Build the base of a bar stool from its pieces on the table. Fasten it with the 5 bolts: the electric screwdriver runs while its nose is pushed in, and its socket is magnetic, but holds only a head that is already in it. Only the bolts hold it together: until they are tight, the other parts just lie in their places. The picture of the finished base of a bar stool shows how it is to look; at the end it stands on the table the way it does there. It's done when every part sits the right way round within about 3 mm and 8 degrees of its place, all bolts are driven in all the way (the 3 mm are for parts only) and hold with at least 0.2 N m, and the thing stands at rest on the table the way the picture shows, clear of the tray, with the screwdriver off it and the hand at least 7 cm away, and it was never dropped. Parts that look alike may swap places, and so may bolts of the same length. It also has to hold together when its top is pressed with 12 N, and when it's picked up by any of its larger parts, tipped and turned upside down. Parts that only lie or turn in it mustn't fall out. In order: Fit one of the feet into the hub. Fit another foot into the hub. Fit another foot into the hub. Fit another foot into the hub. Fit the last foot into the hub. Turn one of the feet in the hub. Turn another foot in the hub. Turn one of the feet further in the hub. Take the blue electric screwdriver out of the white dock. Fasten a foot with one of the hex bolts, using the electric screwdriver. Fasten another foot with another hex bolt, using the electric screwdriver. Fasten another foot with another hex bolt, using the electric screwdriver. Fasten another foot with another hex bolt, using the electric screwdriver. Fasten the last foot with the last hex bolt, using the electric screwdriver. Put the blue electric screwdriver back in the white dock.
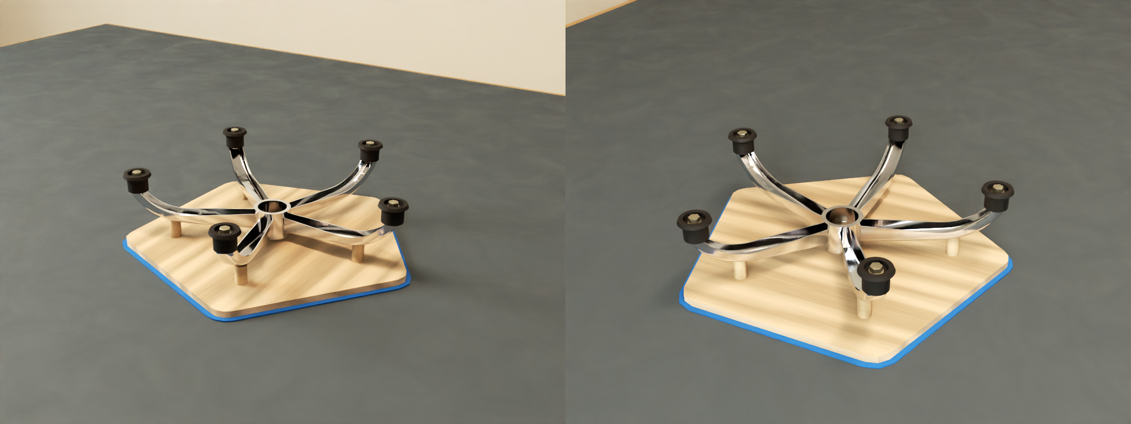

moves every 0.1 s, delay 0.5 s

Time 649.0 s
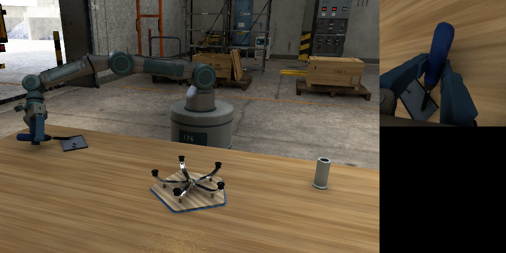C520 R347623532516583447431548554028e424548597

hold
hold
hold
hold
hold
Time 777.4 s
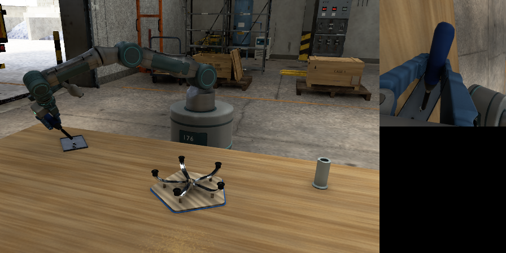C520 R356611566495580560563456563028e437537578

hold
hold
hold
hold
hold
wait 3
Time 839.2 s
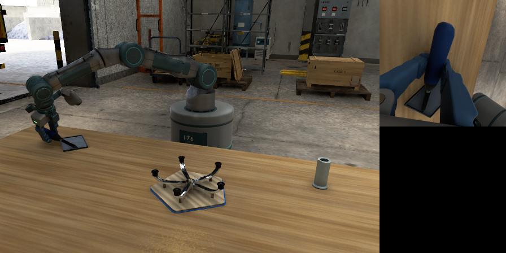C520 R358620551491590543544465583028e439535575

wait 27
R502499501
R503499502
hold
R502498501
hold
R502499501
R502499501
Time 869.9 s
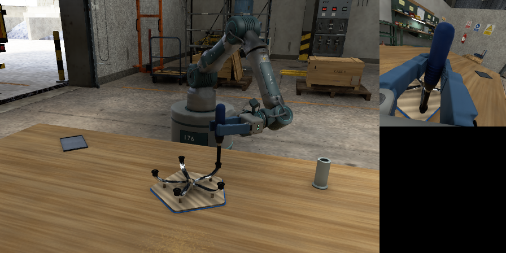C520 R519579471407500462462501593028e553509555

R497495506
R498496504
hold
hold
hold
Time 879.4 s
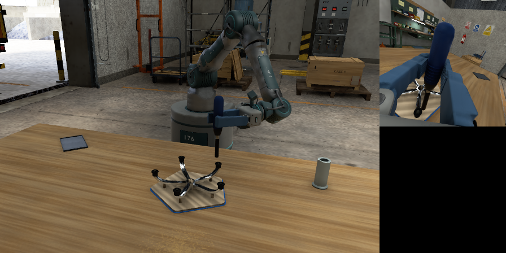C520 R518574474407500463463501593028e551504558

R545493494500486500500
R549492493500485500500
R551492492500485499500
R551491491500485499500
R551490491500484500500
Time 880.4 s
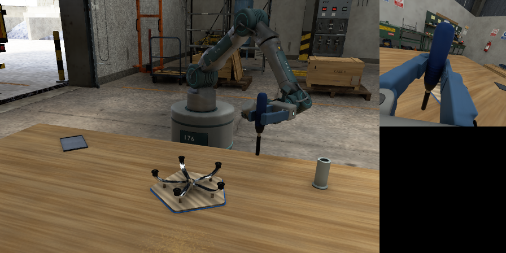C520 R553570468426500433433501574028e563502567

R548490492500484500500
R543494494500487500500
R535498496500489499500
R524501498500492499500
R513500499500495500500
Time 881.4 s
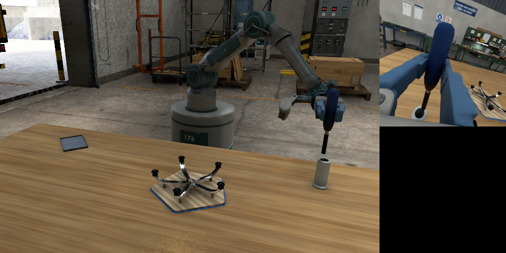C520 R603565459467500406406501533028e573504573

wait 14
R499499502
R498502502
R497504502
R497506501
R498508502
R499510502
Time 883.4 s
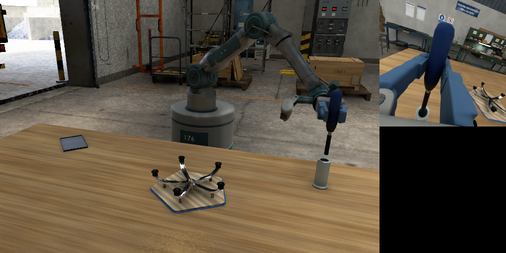C520 R604566458469500405405500531028e574504573

R499514502
R499518501
R498522501
R498523502
R498523502
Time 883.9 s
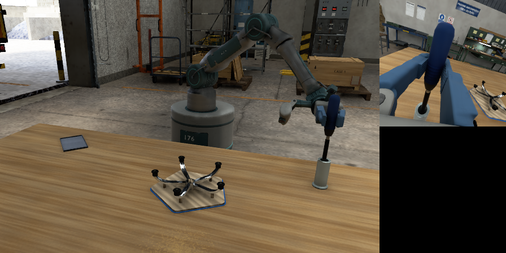C520 R603570459469500405405500531028e574506572

R499523502
R499521502
R500516501
R500510501500499499500
R499506501
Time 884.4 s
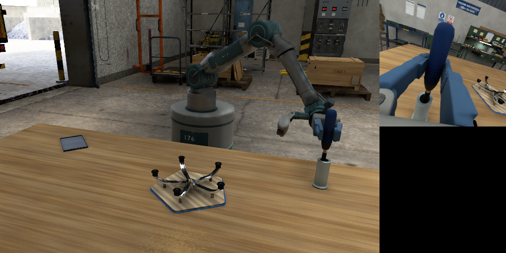C520 R603583459469500405405500531028e578514568

R498502501
hold
hold
hold
hold
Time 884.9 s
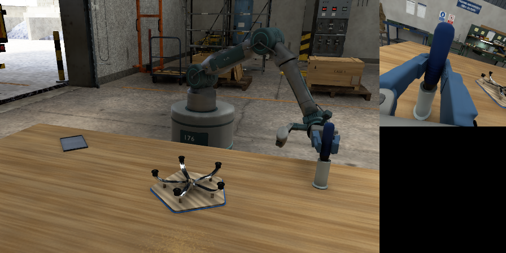C520 R603592459469500405405502531028e580519566

hold
R499500501
hold
R499499502500500501500
hold
R498499502
R499500501
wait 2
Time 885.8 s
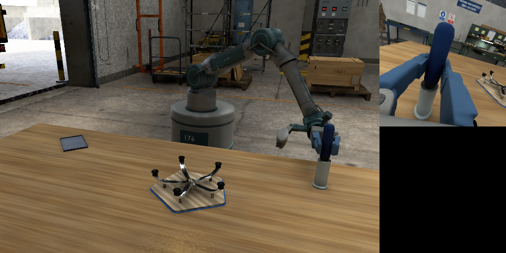C520 R603592458469500405405501531028e580520565

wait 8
R499499502500500501532
hold
hold
R500498501500500500500
hold
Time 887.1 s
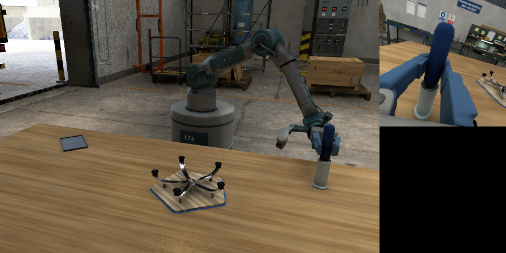C520 R604593458469500405405501531028e581520565

hold
R499498501
R497498501
R498498507
R502499516
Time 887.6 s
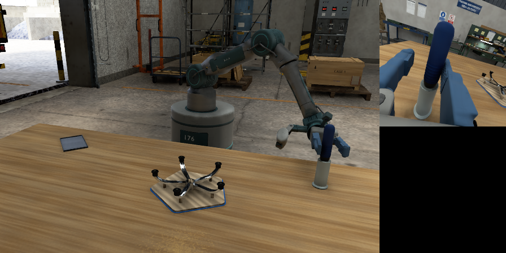C520 R603593458469500405405501531060e581520565

R506498523
R505496524
R505493523
R505490521
R505487519
R504486517
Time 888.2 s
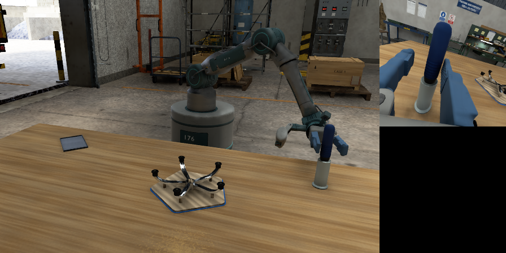C520 R604593463470500405405500530060e581519567

R503488513
R501492509
R500495505
hold
hold
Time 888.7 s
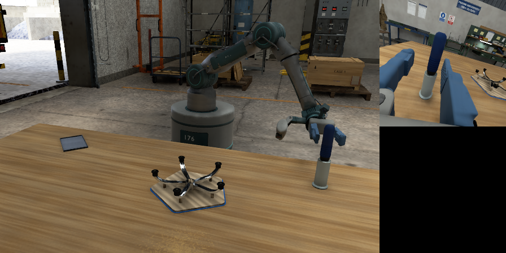C520 R607589474470500405405501530060e583514573

hold
hold
hold
hold
hold
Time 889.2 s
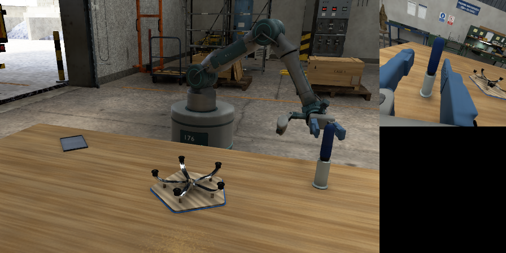C520 R608586477469500405405501531060e583511576

hold
hold
hold
hold
hold
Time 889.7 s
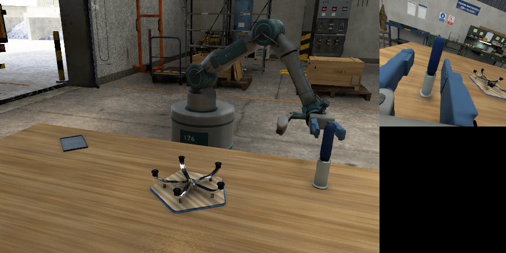C520 R608586477469500405405501531060e583511576

hold
hold
hold
hold
hold
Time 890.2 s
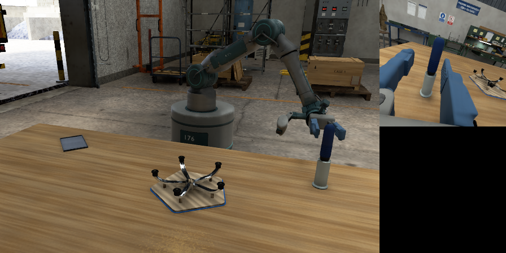C520 R608586477469500405405501531060e583511576

done
